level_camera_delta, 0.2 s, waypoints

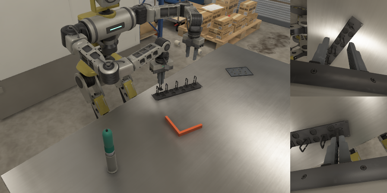R 82 710 1027, 0 100 1, -90 1 -43, 4. L 258 651 1188, 0 100 -1, 70 0 -72, 39. Base. Camera 1590, 0 62 78, 100 0 0

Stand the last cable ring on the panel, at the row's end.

R498542500500501500496 L501500500 B500500500
